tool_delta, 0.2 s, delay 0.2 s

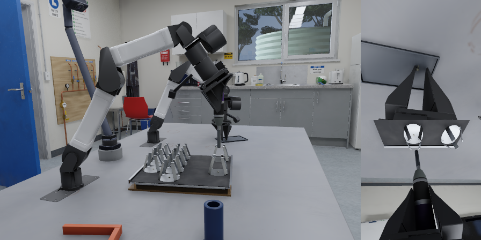R 108 104 834, 56 83 2, -4 0 100, 33. L 218 328 1352, -5 100 3, -96 -4 -29, 21. Camera 344, 0 16 99, 100 3 0

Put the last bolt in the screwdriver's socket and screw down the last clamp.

R500500500500500500490 L500493498503499499491
